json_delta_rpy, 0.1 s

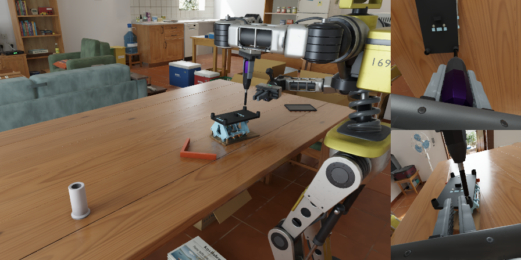R 423 -106 137, -2 99 -13, 100 2 0, 10. L 441 -45 246, 1 1 -100, 86 -51 0, 32. Base. Camera -271 1029 520, 63 -67 -38, -73 -69 1

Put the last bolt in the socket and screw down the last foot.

{"right": {"grip": 0.08}, "left": {"position": {"x": 0.2, "y": 0.0, "z": -3.1}, "grip": 0.20}}
